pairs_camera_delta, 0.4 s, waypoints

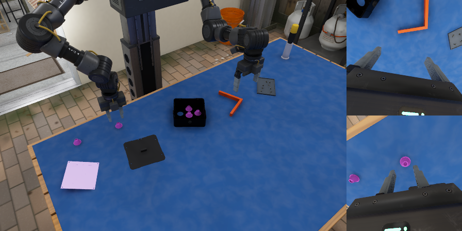R -261 7 1154, 1 71 70, 91 -30 28, 44. L 316 -138 1101, 2 72 70, 83 -40 39, 110. Base. Camera 873, -2 -72 -70

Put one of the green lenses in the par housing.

R: position x=+1 y=+3 z=+4 rotation rx=+0.0 ry=+0.1 rz=+0.0 grip=+1 | L: position x=+0 y=+0 z=+0
